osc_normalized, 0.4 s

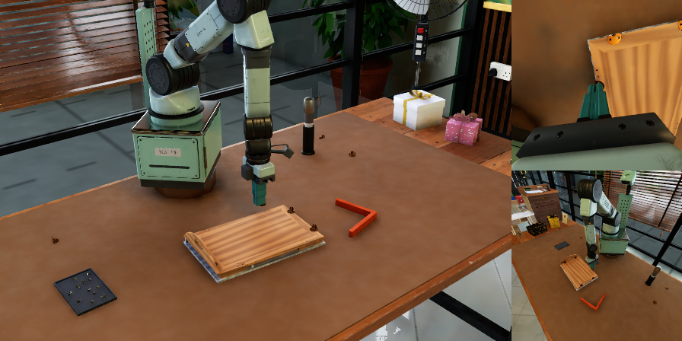R 264 -182 64, 0 0 -100, 62 -78 0, 1. Camera 485 -1601 875, -14 88 -45, 99 15 -2

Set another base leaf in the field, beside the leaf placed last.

[-0.046, -0.028, 0.005, 0.000, 0.000, 0.000, 0.99]
